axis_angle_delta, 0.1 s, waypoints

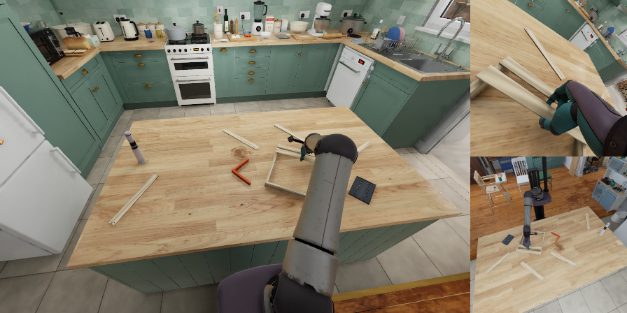R 705 -334 48, 0 0 -100, 87 -48 0, 17, tips 15 24 125, 15 67 125, 7 45 63, -10 42 57, -22 42 52. Base. Camera 24 141 790, 70 -9 -71, -13 -99 0

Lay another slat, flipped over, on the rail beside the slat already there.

position: 0.0 0.1 -0.5; rotation: 0.72 0.42 0.55 0.6; gripper: 0.2; thumb: 0.1 0.8 -0.2; index: 0.1 -0.8 -0.2; middle: 0.0 0.0 0.0; ring: 0.0 -0.1 0.1; little: 0.0 0.0 0.0
base: 0.0 0.0 0.0
